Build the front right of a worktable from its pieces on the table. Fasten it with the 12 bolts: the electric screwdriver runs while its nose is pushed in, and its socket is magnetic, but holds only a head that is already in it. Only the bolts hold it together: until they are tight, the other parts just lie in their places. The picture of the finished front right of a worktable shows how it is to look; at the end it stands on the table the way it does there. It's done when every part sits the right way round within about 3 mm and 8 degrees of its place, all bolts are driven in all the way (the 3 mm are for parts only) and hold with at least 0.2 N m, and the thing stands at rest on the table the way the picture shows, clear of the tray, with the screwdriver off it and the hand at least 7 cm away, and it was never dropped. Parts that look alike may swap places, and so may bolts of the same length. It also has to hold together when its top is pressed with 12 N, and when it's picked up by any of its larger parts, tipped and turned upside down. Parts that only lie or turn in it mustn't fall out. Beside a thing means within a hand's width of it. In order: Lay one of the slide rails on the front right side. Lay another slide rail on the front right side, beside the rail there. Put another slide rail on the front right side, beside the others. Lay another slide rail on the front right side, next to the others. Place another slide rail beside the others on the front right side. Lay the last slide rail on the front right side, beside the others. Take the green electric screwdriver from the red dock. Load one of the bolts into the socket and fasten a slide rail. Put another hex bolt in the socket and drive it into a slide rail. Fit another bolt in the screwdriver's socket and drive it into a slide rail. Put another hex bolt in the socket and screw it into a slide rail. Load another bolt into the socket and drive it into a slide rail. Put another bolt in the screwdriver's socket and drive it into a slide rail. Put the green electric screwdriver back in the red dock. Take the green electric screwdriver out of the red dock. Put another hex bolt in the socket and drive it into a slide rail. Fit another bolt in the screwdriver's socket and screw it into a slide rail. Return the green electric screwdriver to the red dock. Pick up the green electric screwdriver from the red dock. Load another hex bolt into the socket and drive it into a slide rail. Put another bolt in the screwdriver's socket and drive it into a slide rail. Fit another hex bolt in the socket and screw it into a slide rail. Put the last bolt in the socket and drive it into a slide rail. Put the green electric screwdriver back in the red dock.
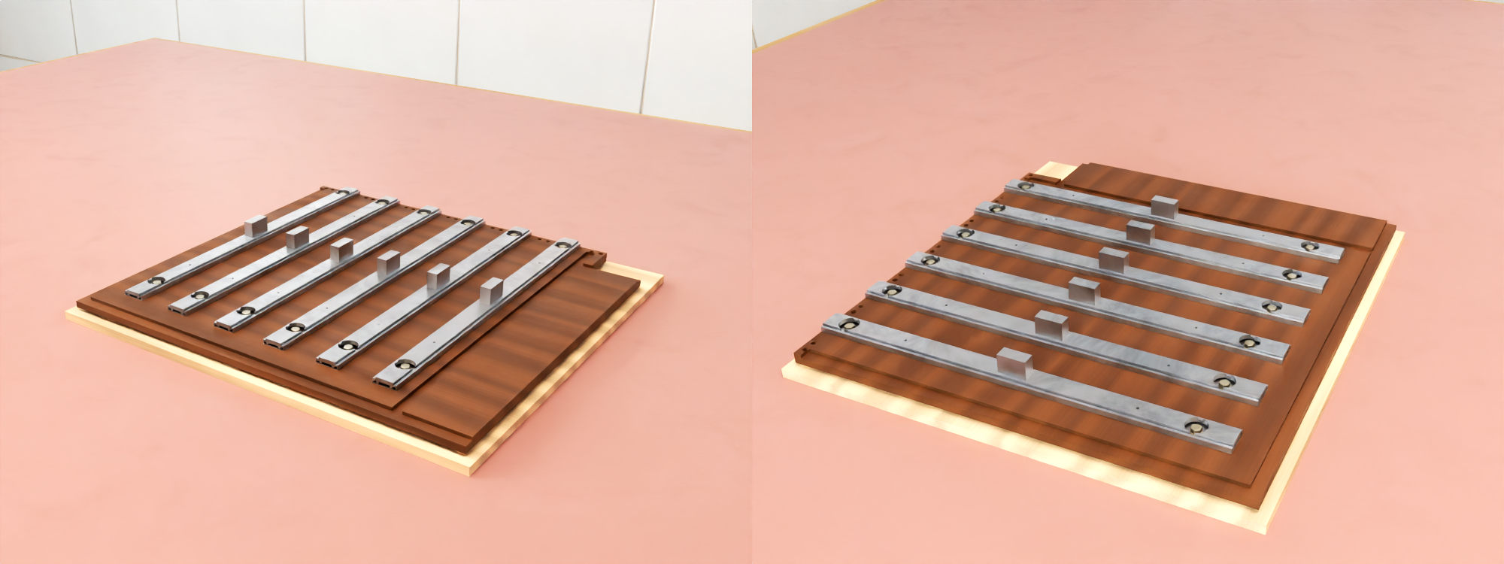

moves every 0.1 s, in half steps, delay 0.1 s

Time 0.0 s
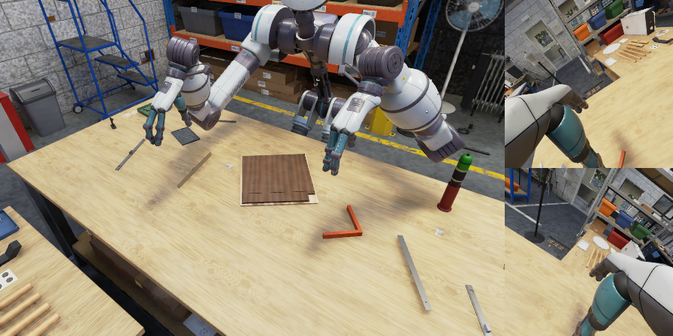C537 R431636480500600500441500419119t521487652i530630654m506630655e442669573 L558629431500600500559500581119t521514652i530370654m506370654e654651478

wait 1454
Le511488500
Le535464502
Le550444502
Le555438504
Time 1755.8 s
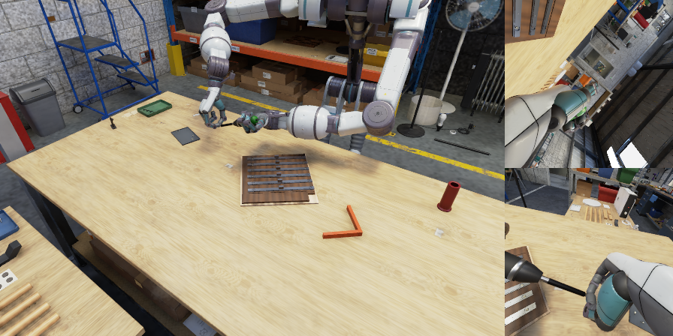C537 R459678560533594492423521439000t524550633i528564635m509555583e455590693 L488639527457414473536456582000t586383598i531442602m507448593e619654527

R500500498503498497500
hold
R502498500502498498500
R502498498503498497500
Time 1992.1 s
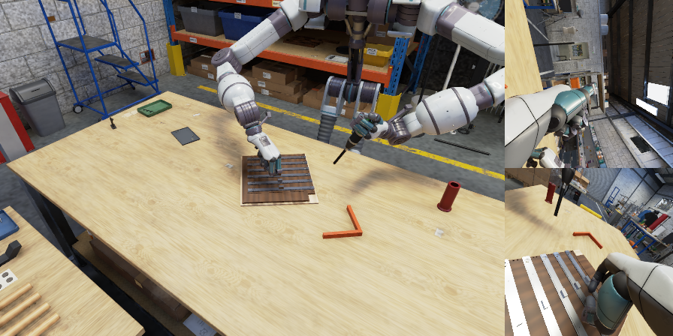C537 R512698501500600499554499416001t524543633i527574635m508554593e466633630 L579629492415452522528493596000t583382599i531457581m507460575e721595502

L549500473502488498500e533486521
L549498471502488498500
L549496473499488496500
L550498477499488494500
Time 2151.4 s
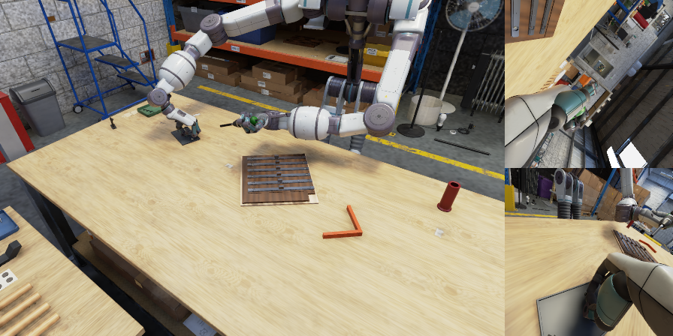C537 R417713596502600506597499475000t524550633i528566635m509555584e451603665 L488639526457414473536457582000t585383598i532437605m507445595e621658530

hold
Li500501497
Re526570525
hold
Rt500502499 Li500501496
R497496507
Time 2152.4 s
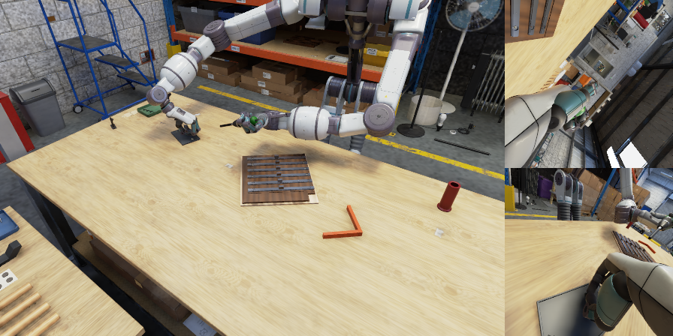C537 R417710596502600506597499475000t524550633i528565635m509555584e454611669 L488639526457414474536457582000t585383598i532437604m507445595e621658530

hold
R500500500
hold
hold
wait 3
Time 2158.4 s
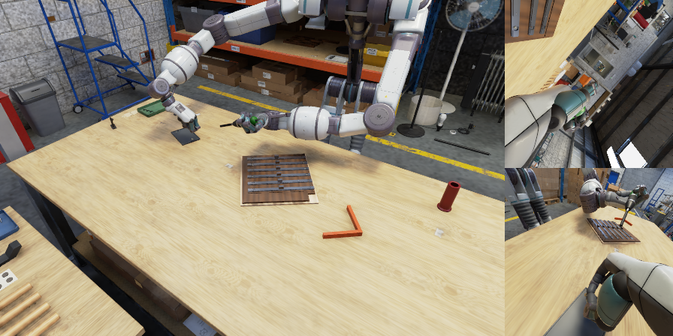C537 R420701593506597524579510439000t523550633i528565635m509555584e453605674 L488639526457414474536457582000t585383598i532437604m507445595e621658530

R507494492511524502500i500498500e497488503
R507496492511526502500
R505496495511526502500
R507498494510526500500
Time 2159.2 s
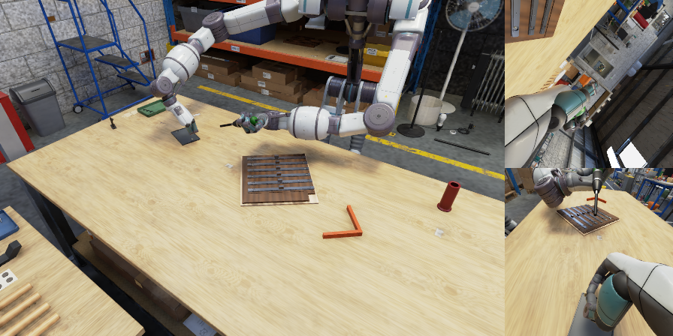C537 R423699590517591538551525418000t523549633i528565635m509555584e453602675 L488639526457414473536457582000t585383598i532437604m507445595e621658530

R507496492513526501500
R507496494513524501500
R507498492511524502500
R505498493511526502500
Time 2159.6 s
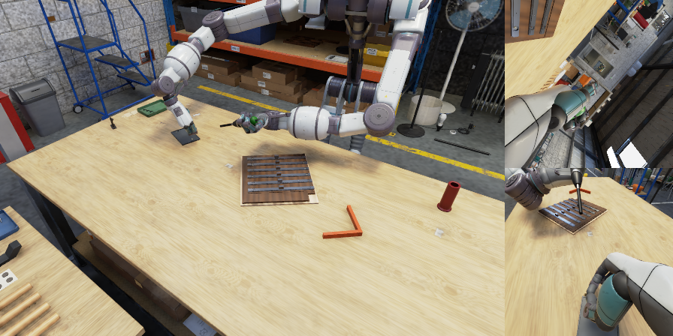C537 R425699589524588542535533412000t523549633i528565635m509555584e453601676 L488639526457414473536457582000t585383598i532437604m507445595e621658530

R505496495513526501500
R505494495513526501500
R505494495513526501500
R507494494513524501500
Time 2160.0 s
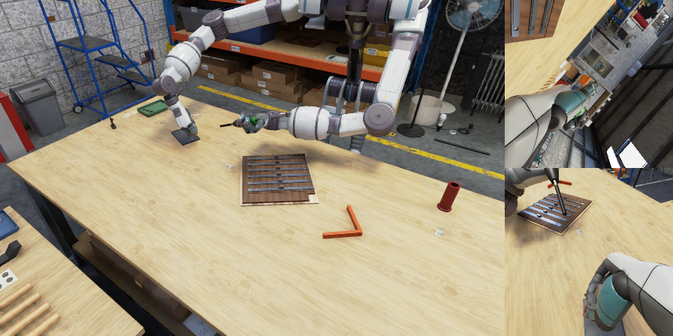C537 R426698588532584545517542411000t523549633i528565635m509555584e452601676 L488639526457414473536457582000t585383598i532437604m507445595e621658530

R507496494513524501500
R507498494511526502500i500499499e496488501
R505498495511526504500
R503496495513524503500
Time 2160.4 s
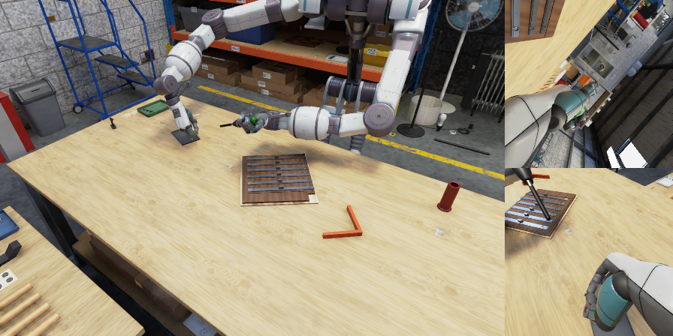C537 R428697587540580545500550413000t523550633i528565635m509555584e452599677 L488639526457414473536457582000t585383598i532437604m507445595e621658530

R505496495513524501500
R505498495513526501500i500499500
R505498495513526501500
R505498495513524501500
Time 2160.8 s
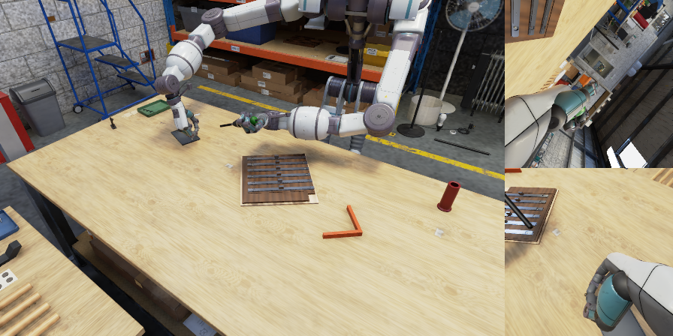C537 R429696586547576545483558420000t524550633i528565635m509555584e452598676 L488639526457414473536457582000t585383598i532437604m507445595e621658530

R507496494511524502500t501503498
R509496494511526502500
R507496496513526501500
R505496497513524501500
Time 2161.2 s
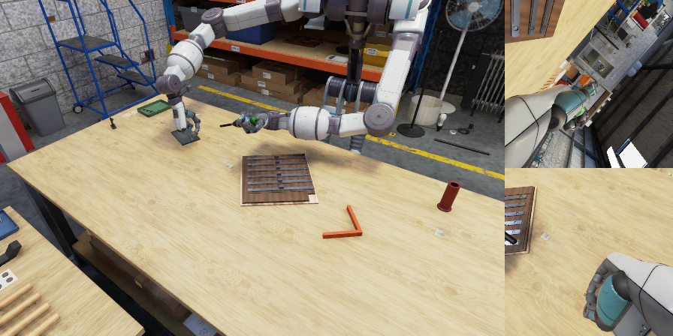C537 R431695584555572542468564430000t524550633i528565635m509555584e452598676 L488639526457414473536457582000t585383598i532437604m507445595e621658530

R503496497511520502500
R503498497509516502500
hold
hold
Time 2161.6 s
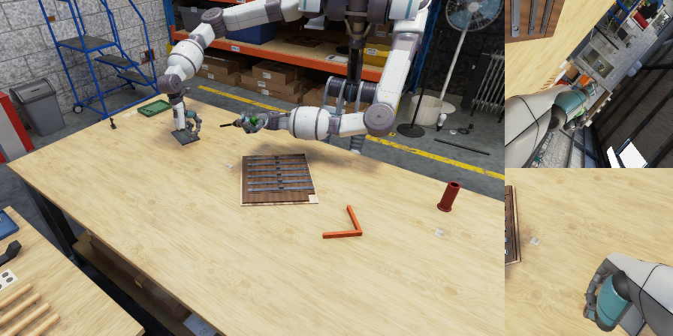C537 R432695583560570539459569440000t524550633i528565635m509555584e452598676 L488639526457414473536457582000t585383598i532437604m507445595e621658530

hold
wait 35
Rt502503498
hold
hold
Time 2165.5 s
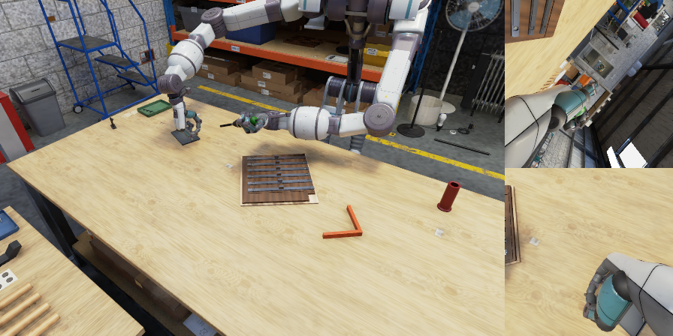C537 R432695583560570539459569440000t524550633i528565635m509555584e452598676 L488639526457414473536457582000t585383598i532437604m507445595e621658530

hold
Rt500503498
hold
hold
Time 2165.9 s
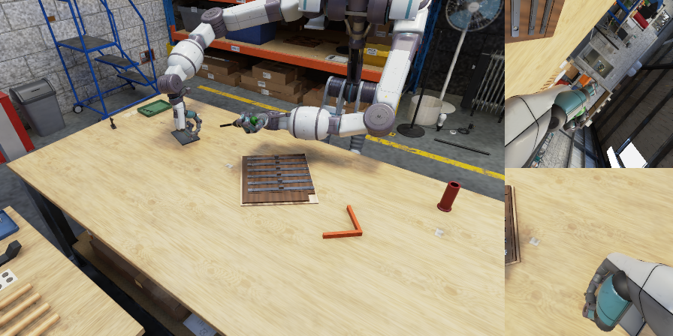C537 R432695583560570539459569440000t525550633i528565635m509555584e452598676 L488639526457414473536457582000t585383598i532437604m507445595e621658530

hold
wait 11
R505496497
R514490491498502500500
R524484480495504503500
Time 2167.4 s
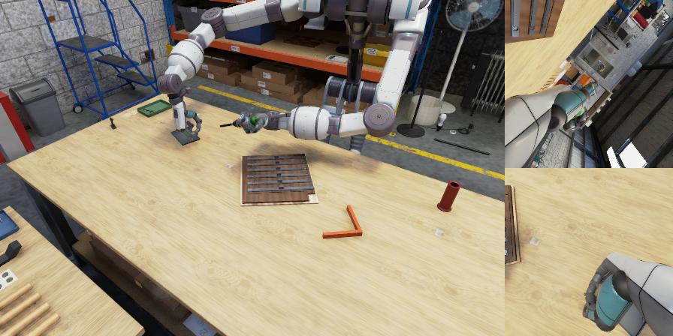C537 R432694583560570539459569440000t524550633i528565635m509555584e452598676 L488639526457414473536457582000t585383598i532437604m507445595e621658530

R535478472493504506500
R542472466493504506500
R541472464493504506500
R540474467493506506500
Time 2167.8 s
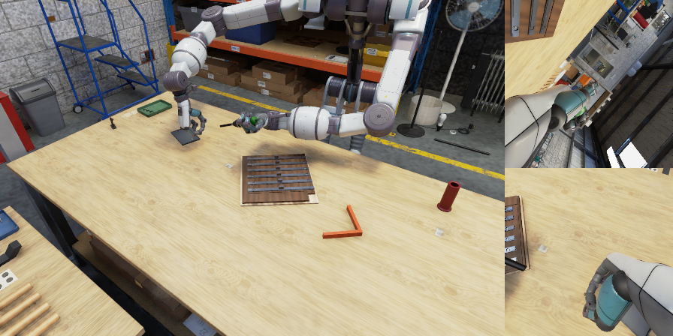C537 R439690577558574534455565439000t524550633i528565635m509555584e452596678 L488639526457414474536457582000t585383598i532437604m507445595e621658530

R540474467493506506500
R542472466491504506500
R544472466491504506500e498486502
R542476468493504504500
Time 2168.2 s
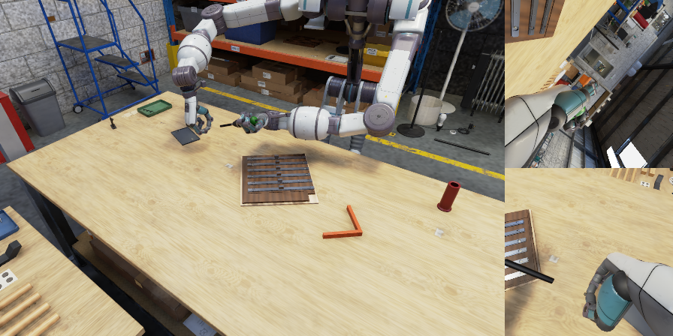C537 R447685570556578528449559437000t524550633i528565635m509555584e452594679 L488639526457414474536457582000t585383598i532437604m507445595e621658530

R537478471495504503500
R532486477
R524486478
R517490484
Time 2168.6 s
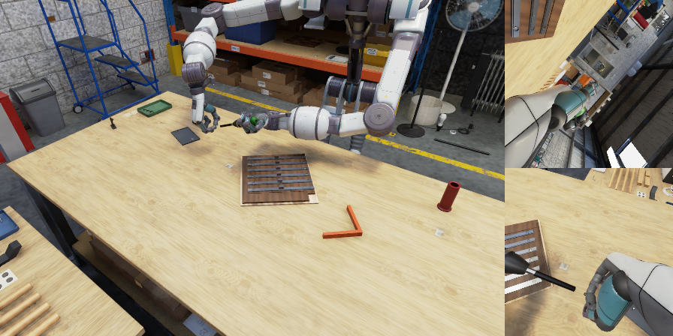C537 R455680563554581524446555436000t524550633i528565635m509555584e451593679 L488639526457414473536457582000t585383598i532437604m507445595e621658530

hold
R502496498
hold
hold
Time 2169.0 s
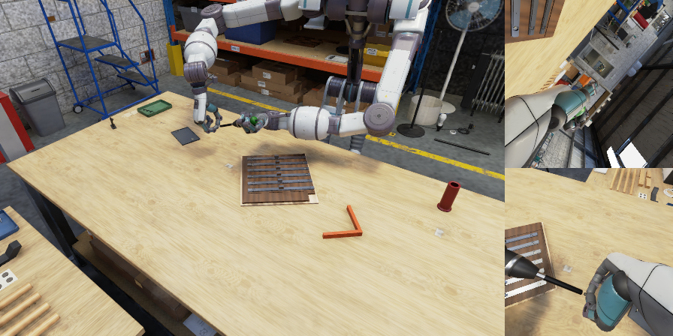C537 R457679561554580524446555436000t524550633i528565635m509555584e451594677 L488639526457414473536457582000t585383598i532437604m507445595e621658530

hold
hold
hold
R500500502
hold
hold
R500500500
Rt500503498
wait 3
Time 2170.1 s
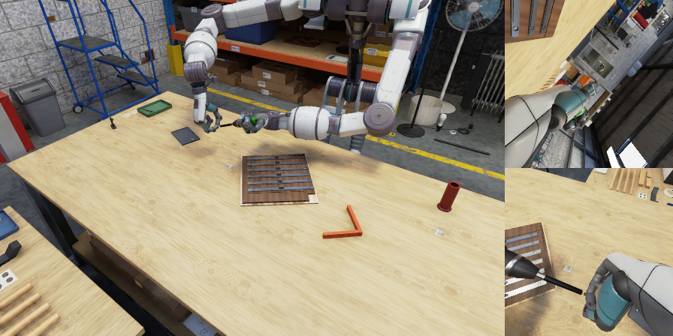C537 R457679561554580524446555436000t524550633i528565635m509555584e451594677 L488639526457414473536457582000t585383598i532437604m507445595e621658530

hold
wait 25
R502500500497502503500
R503500497495502503500t500503498
R505500497495502505500
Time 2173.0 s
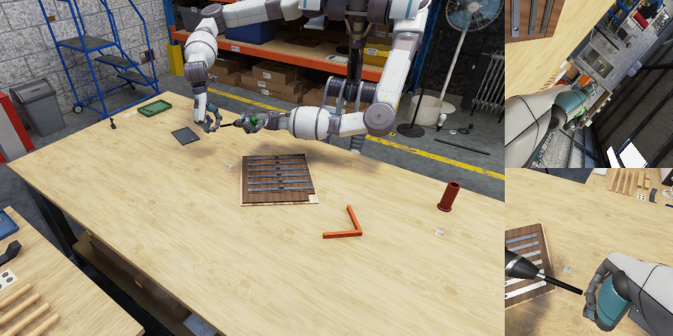C537 R457679561554581522445554436000t524550633i528565635m509555584e451593678 L488639526457414473536457582000t585383598i532437604m507445595e621658530

R507498496497504503500
R505498497498502500500
hold
R502498500502498498500
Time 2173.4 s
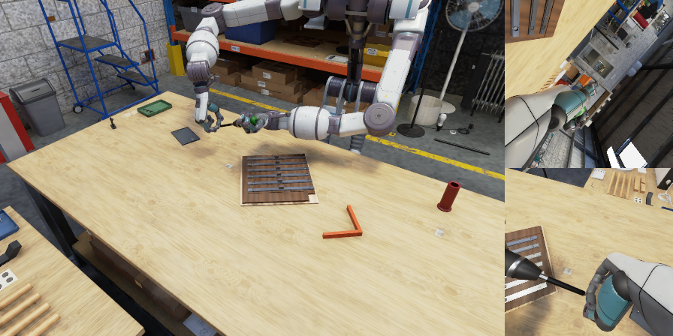C537 R458679560553583520444551435000t524550633i528565635m509555584e451593679 L488639526457414474536457582000t585383598i532437604m507445595e621658530

R500498502503498497500
R500498500503498497500
R500498498503498497500
R502498498503498497500
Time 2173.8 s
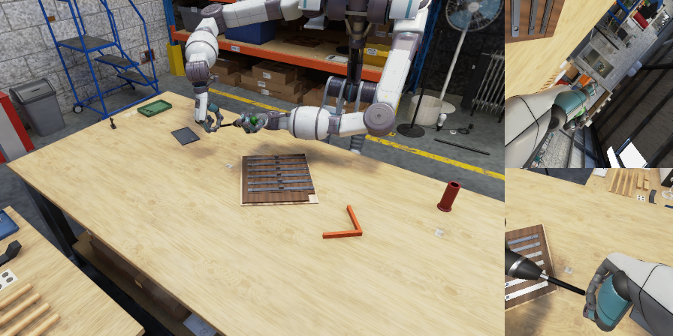C537 R458678560554581522445554436000t524550633i528565635m509555584e451593678 L488639526457414473536457582000t585383598i532437604m507445595e621658530

R502500500504498499500
R500500500504498499500
R500500500503498497500
R500500498
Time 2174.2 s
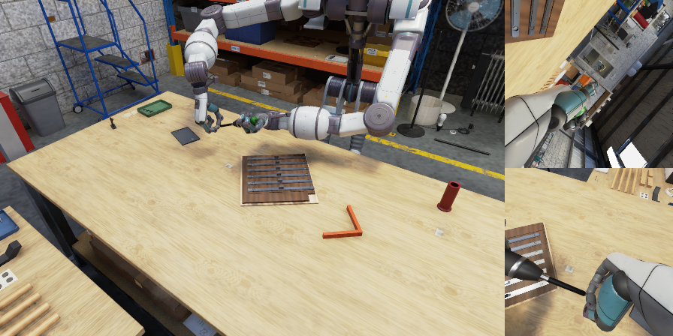C537 R459678560555580525447556436000t524550633i528565635m509555584e451594676 L488639526457414473536457582000t585383598i532437604m507445595e621658530

R500500498502498498500
R500498500503498497500
R502498500503498497500
R502500500
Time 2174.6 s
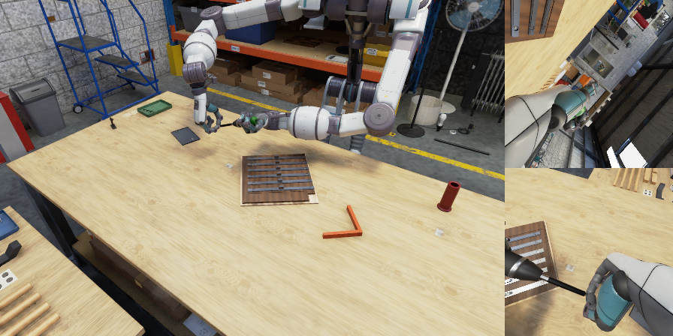C537 R459678560556578527449559437000t524550633i528565635m509555584e451595675 L488639526457414473536457582000t585383598i532437604m507445595e621658530

hold
hold
hold
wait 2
R498500500498500502500
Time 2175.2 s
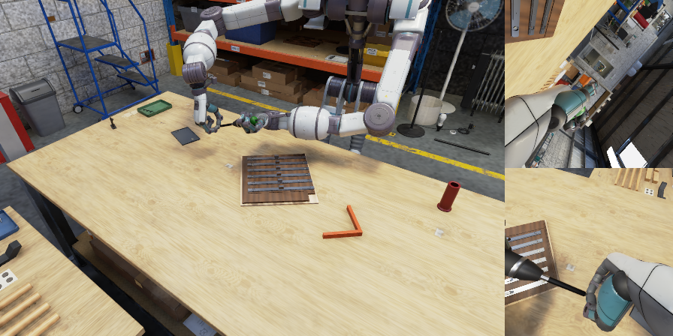C537 R459678560556578528450559437000t524550633i528565635m509555584e451595674 L488639526457414473536457582000t585383598i532437604m507445595e621658530

R497500503495502503500
R495502507495504503500
R495504507
R495504505
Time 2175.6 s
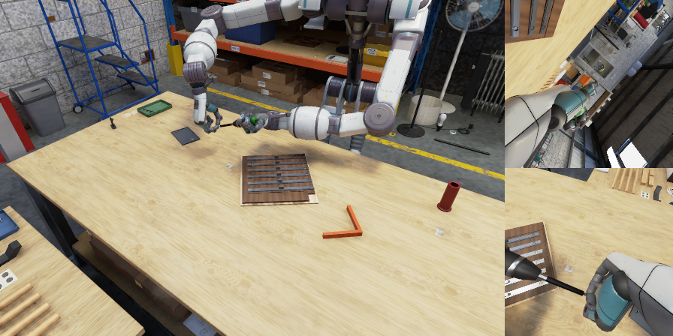C537 R458679561555580525447556436000t524550633i528565635m509555584e451594676 L488639526457414474536457582000t585383598i532437604m507445595e621658530

hold
hold
hold
hold
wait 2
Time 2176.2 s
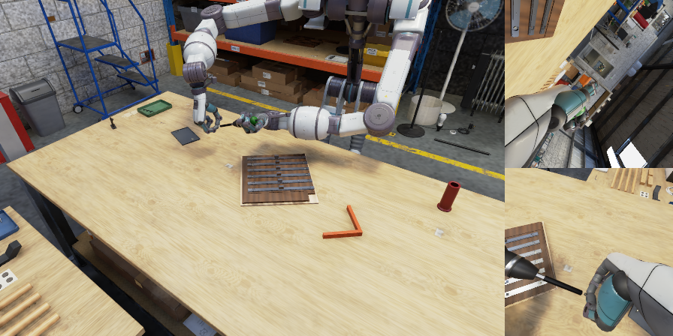C537 R457679561555580525447556436000t524550633i528565635m509555584e451594677 L488639526457414473536457582000t585383598i532437604m507445595e621658530

hold
hold
hold
hold
hold
hold
hold
hold
hold
hold
hold
hold
hold
hold
hold
hold
hold
hold
hold
hold
hold
hold
hold
hold
Rt501503498
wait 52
R502500500498502502500
R503500497495502505500
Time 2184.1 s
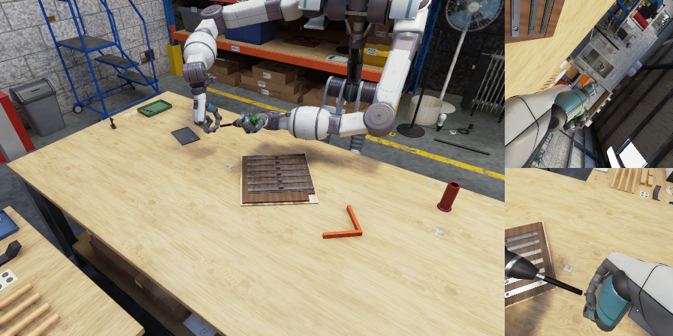C537 R457679561555580525447556436000t524550633i528565635m509555584e451594677 L488639526457414473536457582000t585383598i532437604m507445595e621658530

R503498497495502505500
R504496499497502503500
R504496499
R503498497502500500500
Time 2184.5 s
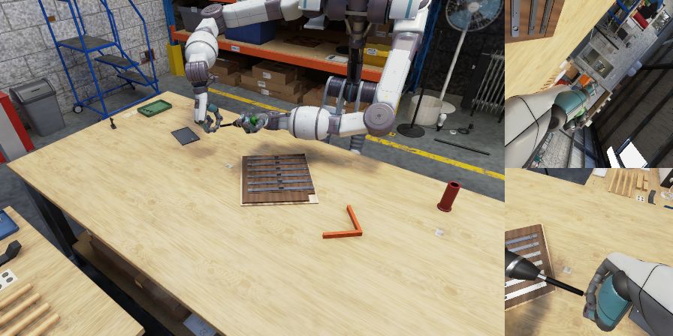C537 R458679560553582521445553436000t524550633i528565635m509555584e451593678 L488639526457414474536457582000t585383598i532437604m507445595e621658530

R503498497503498497500
hold
R502500500502498498500
R502500500503498497500
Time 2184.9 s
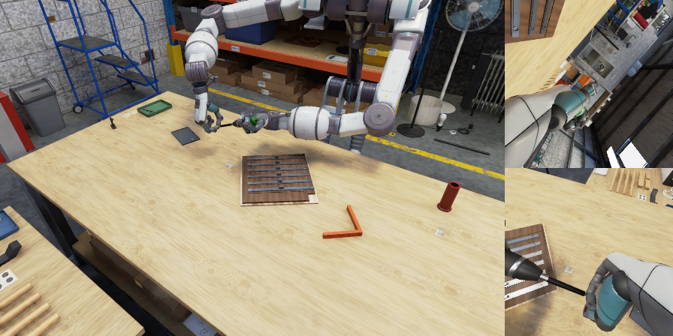C537 R458678560554581523446554436000t524550633i528565635m509555584e451594677 L488639526457414473536457582000t585383598i532437604m507445595e621658530

R500500500503498497500
R500500498503498497500
hold
R502500498503498497500
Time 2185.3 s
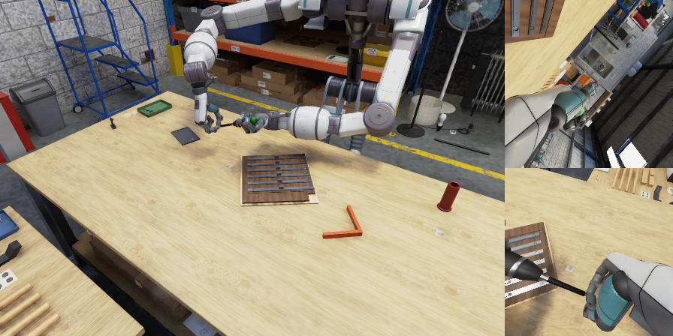C537 R459678560555579526448557436000t524550633i528565635m509555584e451595675 L488639526457414473536457582000t585383598i532437604m507445595e621658530

hold
R502500500503498497500
hold
R500500500502498498500
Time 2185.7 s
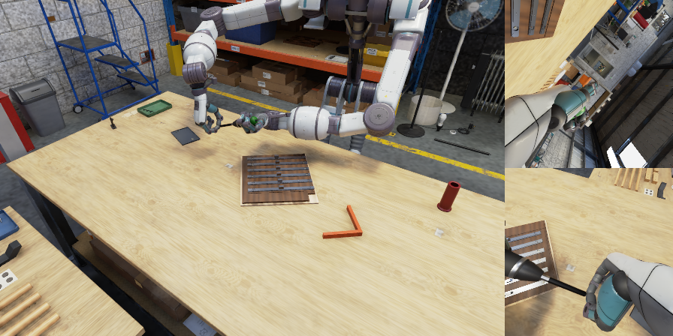C537 R459678560557578528450559437000t524550633i528565635m509555584e451596674 L488639526457414473536457582000t585383598i532437604m507445595e621658530

R500500500 Lm500500496
Ri500498499
hold
hold
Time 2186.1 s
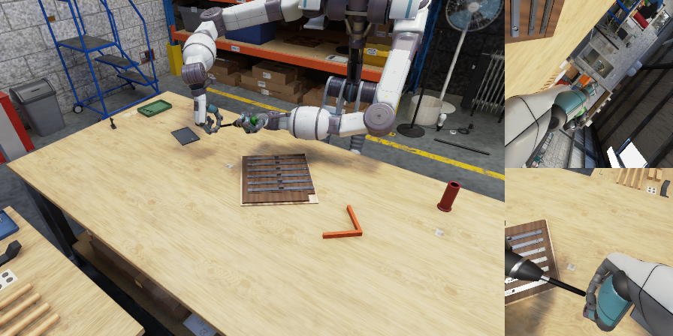C537 R459678560557577529451560437000t524550633i528565635m509555584e451596673 L488639526457414474536457582000t585383598i532437604m507445594e621658530

hold
Ri500499500
hold
R502500500
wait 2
R502498500
hold
R498500500
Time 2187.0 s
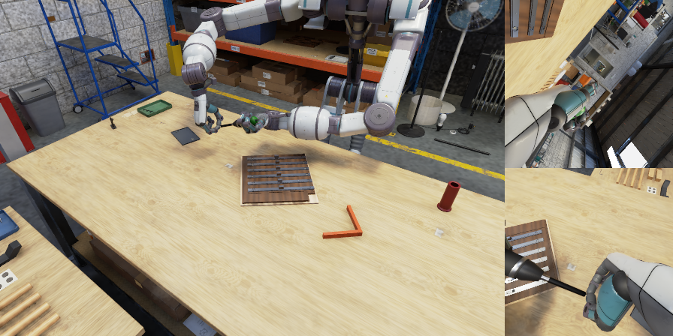C537 R459678560557577529451560437000t524550633i528564635m509555584e451596673 L488639526457414474536457583000t585383598i532438604m507445594e621658530

R497502503
R495502505
R493504508t500502499
R493504508
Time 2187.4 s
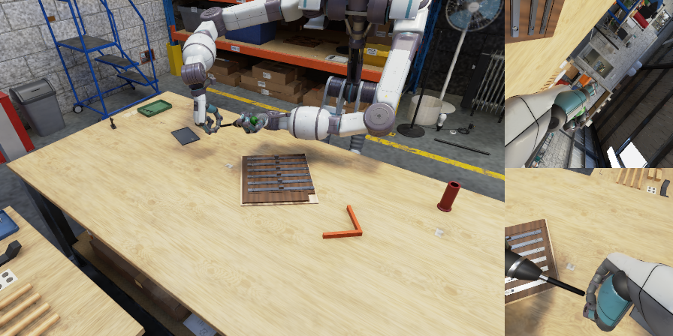C537 R458679560557577529451560437000t524550633i528564635m509555584e451596673 L488639526457414474536457582000t585383598i532438604m507445594e621658530

R495506507
R497504503
Ri500498499
R500498500
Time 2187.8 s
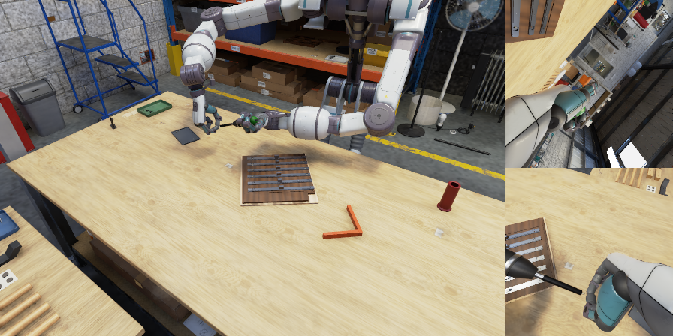C537 R457680561557577529451560437000t524550633i528564635m509555584e451596674 L488639526457414474536457582000t585383598i532438604m507445594e621658530

hold
Rt501503499
hold
hold
hold
Ri500499500
hold
Rm500500501
hold
Rm500500502
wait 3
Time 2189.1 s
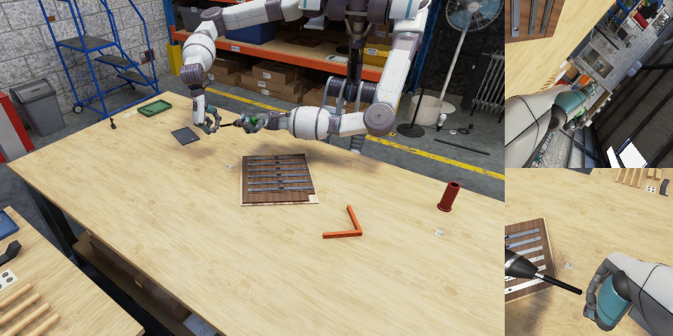C537 R457680561557577529451560437000t524550633i528564635m509555586e451596674 L488639526457414473536457582000t585383598i532438604m507445594e621658530

hold
hold
hold
Rm500500501
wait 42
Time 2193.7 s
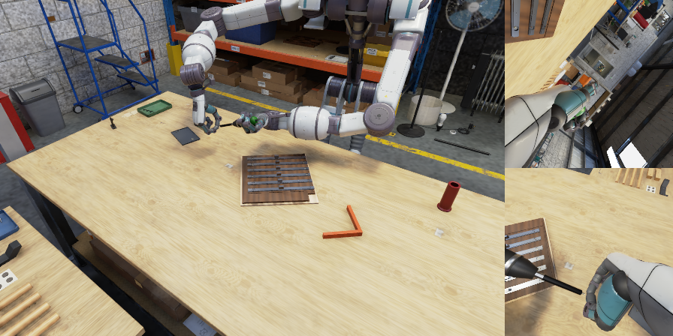C537 R457680561557577529451560437000t524550633i528564635m509555586e451596674 L488639526457414473536457582000t585383598i532438604m507445594e621658530

hold
hold
hold
hold
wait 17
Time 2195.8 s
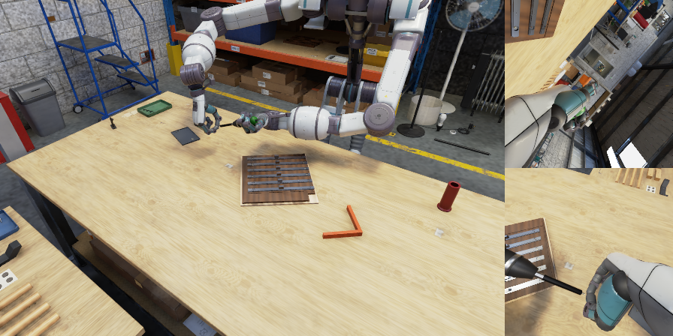C537 R457680561557577529451560437000t524550633i528564635m509555586e451596674 L488639526457414473536457582000t585383598i532438604m507445594e621658530

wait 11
R500502500
R498506502500498502500t500500499i500501500m500500501 L509498496497502497500
R502510500498492502500t500496500i499506501m500500503 L519500494492502492500
R518510480493484504500t500493500i499509500 L528500490487502488500
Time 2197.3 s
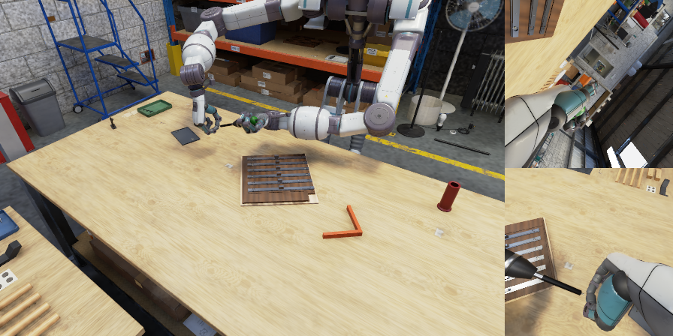C537 R457680562557577529451560437000t524550633i528564635m509555587e451596674 L489639526456414475536457583000t585383598i532438604m507445594e622658529

R537510455487476505500i499508500m500500503e498514472 L534500486485504487500
R548510440483470508500m499500503 L541502481482506485500
R555510433481468508500m499500503 L546504477480506482500
R557512432481466508500 L549504479479506480500i500501496
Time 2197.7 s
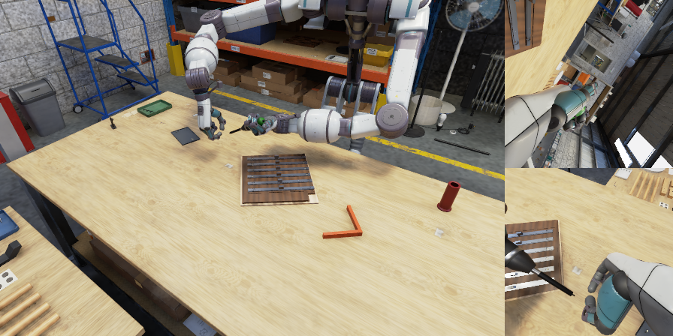C537 R463683554549582532460553425000t524544633i527573635m509554591e451599669 L496640524447416485535463586000t585383598i532438604m507445594e632655522

R557512432481466508500 L549504481477506479500e568460448
R559512432481466508500 L549502483477506479500
R559512432481466506500 L551498482475506481500
R557514432483468506500 L551502482475508481500
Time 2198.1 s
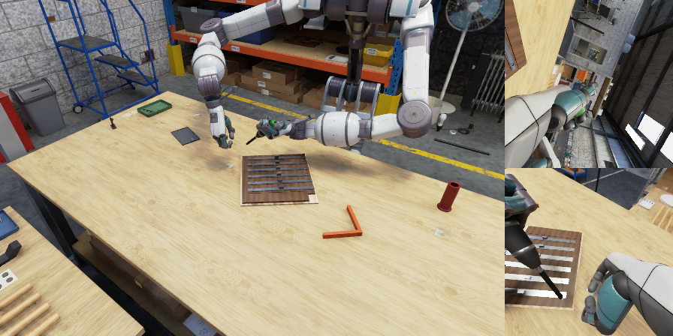C537 R474686539535588531479540411001t524543633i527574635m508554592e452607658 L505641521434425500533472590000t585383598i532438604m507445594e647647511

R553514435483468508500e509528447 L551500479477508479500e570446456
R554512437481466508500 L550500477477506479500
R552512439481466508500 L550500477475506479500
R552512439481468506500 L549504479475508479500
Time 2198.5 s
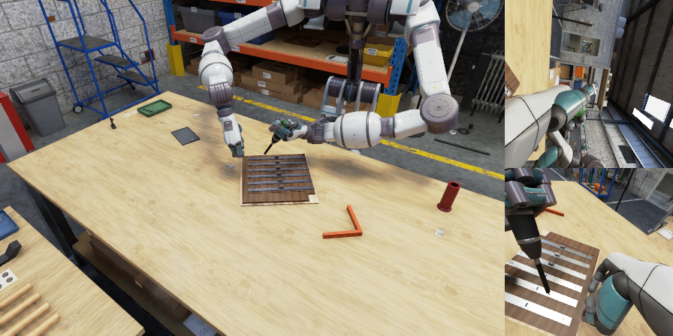C537 R486689524523594527501527404001t524543633i527574635m508554592e454613646 L516642517424437515534482592000t585383598i532438604m507445594e663637503

R552512437481468506500 L547502481477508479500e563438472
R554512437481466508500 L549502483477506479500
R556512438481466508500 L549500483475506479500
R556514440481466506500e519522447 L549504481474508477500
